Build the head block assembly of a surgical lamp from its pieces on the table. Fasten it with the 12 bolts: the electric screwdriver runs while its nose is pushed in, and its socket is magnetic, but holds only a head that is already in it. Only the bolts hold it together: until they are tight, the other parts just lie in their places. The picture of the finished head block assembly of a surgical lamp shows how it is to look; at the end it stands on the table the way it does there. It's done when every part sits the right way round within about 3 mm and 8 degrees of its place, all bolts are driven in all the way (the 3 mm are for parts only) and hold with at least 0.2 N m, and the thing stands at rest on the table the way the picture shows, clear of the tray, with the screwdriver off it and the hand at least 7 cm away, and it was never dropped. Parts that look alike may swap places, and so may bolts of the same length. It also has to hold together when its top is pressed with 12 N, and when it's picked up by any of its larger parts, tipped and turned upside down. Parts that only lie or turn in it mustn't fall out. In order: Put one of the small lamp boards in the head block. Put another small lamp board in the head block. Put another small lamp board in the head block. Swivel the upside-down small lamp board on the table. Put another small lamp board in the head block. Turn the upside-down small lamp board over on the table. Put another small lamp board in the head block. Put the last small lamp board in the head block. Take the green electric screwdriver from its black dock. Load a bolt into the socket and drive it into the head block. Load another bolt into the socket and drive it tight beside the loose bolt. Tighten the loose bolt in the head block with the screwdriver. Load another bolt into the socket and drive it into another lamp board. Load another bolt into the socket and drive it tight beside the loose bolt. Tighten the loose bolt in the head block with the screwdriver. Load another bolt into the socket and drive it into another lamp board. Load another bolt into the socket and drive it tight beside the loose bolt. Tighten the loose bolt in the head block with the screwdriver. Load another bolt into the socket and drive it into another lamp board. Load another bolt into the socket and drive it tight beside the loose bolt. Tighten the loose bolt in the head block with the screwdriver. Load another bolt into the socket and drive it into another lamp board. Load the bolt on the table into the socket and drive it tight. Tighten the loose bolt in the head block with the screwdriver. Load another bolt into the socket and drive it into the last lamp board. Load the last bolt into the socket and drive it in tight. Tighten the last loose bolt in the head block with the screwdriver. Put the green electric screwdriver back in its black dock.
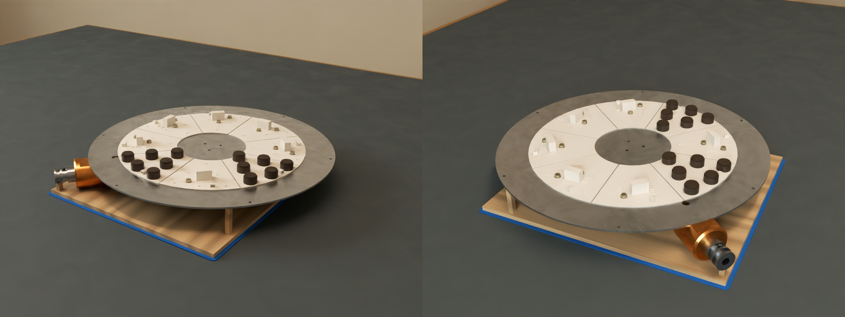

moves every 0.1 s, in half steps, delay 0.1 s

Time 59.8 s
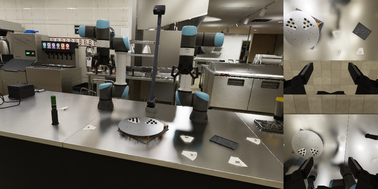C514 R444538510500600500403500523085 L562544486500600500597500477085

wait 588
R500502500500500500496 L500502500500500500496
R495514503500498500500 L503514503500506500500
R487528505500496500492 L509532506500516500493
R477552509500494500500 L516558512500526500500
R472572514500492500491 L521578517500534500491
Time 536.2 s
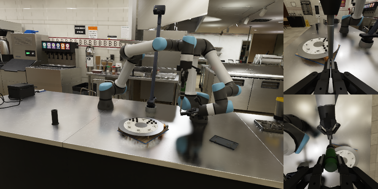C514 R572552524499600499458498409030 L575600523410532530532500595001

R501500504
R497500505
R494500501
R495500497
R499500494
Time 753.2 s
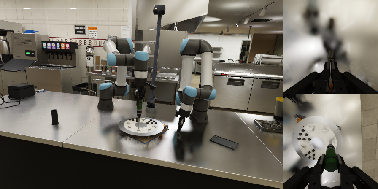C514 R502579501500600499458500409030 L572630521483598504476499403001

R500508500
hold
hold
hold
hold
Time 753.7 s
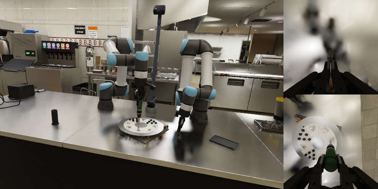C514 R502579501500600499458500409030 L572630521483598504476499403001

hold
R500506500
R500500500
R500496500
hold
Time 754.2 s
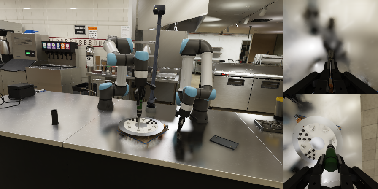C514 R502578501500600499458499409030 L572630521483598504476499403001

hold
hold
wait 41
R500498500 L500496500
R500482500 L500480500
R507464504 L500462500502498500500
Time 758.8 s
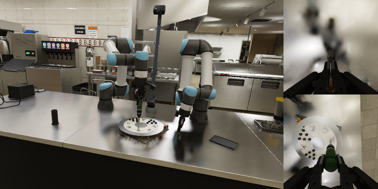C514 R502578501500600499458499409030 L572629521483598504476499403001

R532448511 L502444500507484506500
R556448523 L504438499513466513500
R575452531 L506454499522450519500
R587462533 L508476500530438523500
R591466534 L508486500536434524500
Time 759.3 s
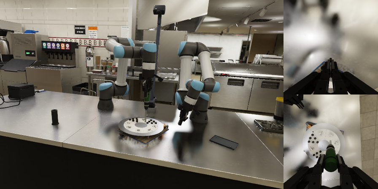C514 R515565507499600499458499409030 L573616521470595508504510401001

R589466534 L508486500540436523500
R589464534 L507486497542438522500
R587466533 L507486495545440520500
R589466534 L509488496549442519500
R589466534 L511488498553444518500
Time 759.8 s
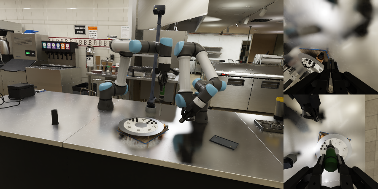C514 R539556516499600499458499409030 L575613521444581516552549430001

R587466531 L510486500556448516500
R590466530 L510486500560450515500
R589472526 L509486498563456514500
R586480519 L509488498566458515500
R567496504 L510488500566462515500
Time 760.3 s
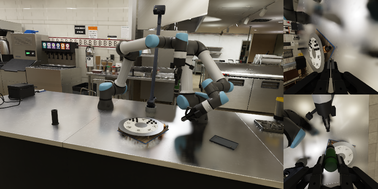C514 R564548524499600499458499409030 L578609521424561524562579496001

R546506494 L509486498569464513500
R527506490 L509484498571468512500
R516502493 L511486498573472512500
L510486500574478510500
L510486500576482510500
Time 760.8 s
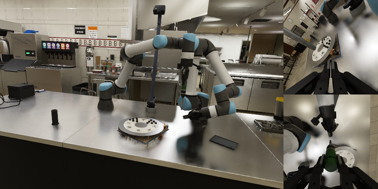C514 R573549524500600499458499409030 L580605521410534529544564563001

L508486500577486511500
L506486499577488511500
L495488503572494508500
L484490507560498507500
L475494511534498505500
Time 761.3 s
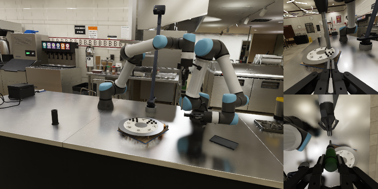C514 R573549524500600499458499409030 L581601521405505532533509594001

L471498510
L476500507
L487500505
L493500503500500500500
hold
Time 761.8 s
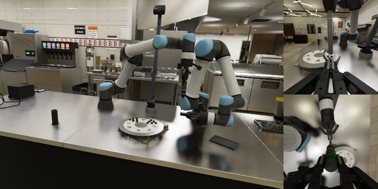C514 R573549524500600499458499409030 L575600523405500532532501595001

L500500500
hold
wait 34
R500502500
R498512502
R495516503
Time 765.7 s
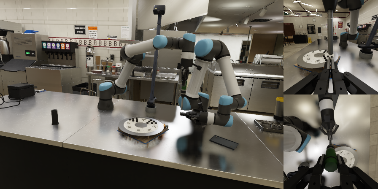C514 R573549524500600499458499409030 L575600523405500532532501595002

R496514501 L500498500
R500506500
R504502499
hold
R499500504
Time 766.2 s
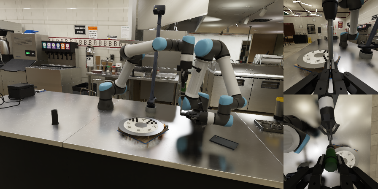C514 R573552524499600499458499409030 L575600523405500532532501595002

R495500505
R494500501
R495500495
R501500494
R505500497
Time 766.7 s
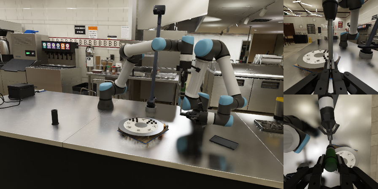C514 R572552524501600499458500409030 L575600523405500532532501595002

R504500501
R502500502
R497500503
R498500502498488500500
R500502500500462500500
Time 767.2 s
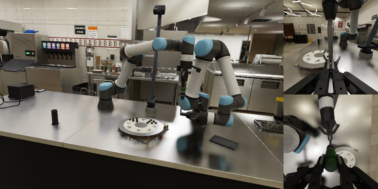C514 R572552524500600499458499409030 L575600523405500532532501595002

R503502497500436502500
R503502497500416500500
R500502498500404500500
R500502500498398500500
R500502500498404500500
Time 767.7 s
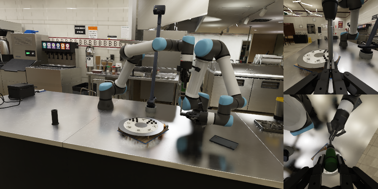C514 R573552523500600500520500402030 L575600523405500532532501595001

R500502500500414500500
R500502498500452500500
R500502500500512500500
R500502500500560500500
R500502500500584500500
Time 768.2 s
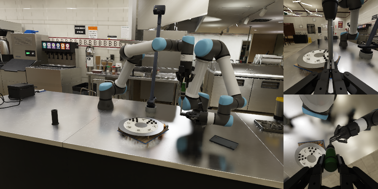C514 R573552523501600500560499420030 L575600523405500532532501595001

R500502500500586500500
R500500500498576500500
R500500500498556500500
R500500500500526500500
hold
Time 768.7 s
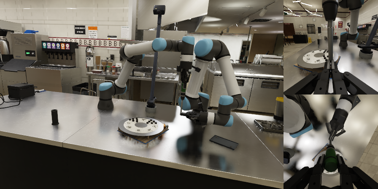C514 R573553524501600499502499400030 L575600523405500532532501595001

hold
hold
hold
hold
hold
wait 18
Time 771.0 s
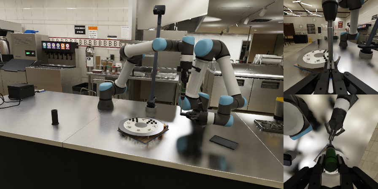C514 R573553524500600499499499400030 L575600523405500532532501595001

hold
hold
hold
hold
hold
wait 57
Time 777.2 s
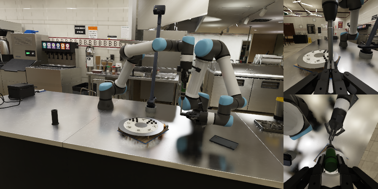C514 R573553524500600499499499400030 L575600523405500532532501595001

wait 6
L500500500500500500514
L500500500500500500503
hold
hold
L500500500500500500497
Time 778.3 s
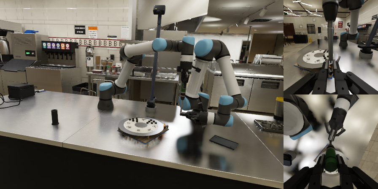C514 R573553524500600499499499400030 L575600523405500532532501595008

hold
hold
R490496500 L511500496
R475492503498500500500 L528500492
R450498495 L544490475491500496500
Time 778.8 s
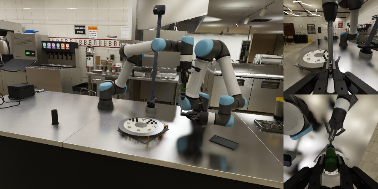C514 R570552524502600499499499400030 L577600522405500532532501595003

R436510484 L551474454479500493505
R421518470 L542458438462504488500
R415520467 L526450430449506483500
R409524466 L521452431437510478500
R409524468 L527466442430516474500
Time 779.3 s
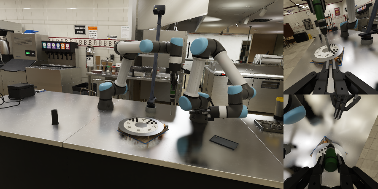C514 R552557517501600499499499400030 L587591508407522531536527589006

R411524468 L534482456428522474500
R413526467 L538496465430526474500
R413526467 L541508472433532471500
R410522464 L544512475433536469500
R410522464 L547516480437540468500
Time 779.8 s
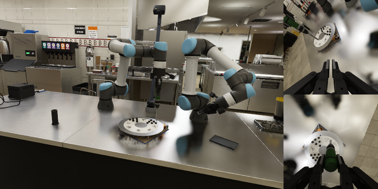C514 R527564508501600499499499400030 L597588497425562524565560546006

R410526464 L551522484442546465500
R417524467 L551528491447550464500
R421522470 L552534495449554462500
R435518478 L557544502454556459500
R456512484 L561552509460558458500
